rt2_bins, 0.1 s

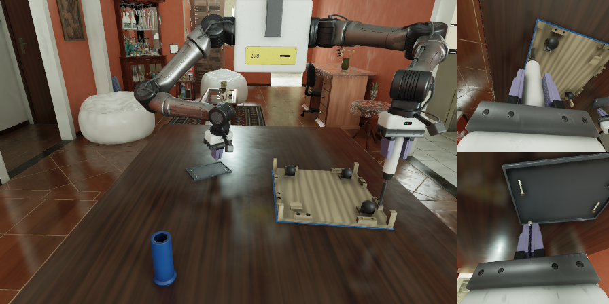R 321 -214 43, -18 -12 -98, 56 -83 0, 2. L 616 269 184, 3 -1 -100, 0 -100 1, 30. Base. Camera 1295 -159 466, -92 -1 -39, -1 100 1

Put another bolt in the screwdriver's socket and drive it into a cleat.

0 128 128 128 128 128 128 254 128 128 128 128 128 128 252 128 128 128
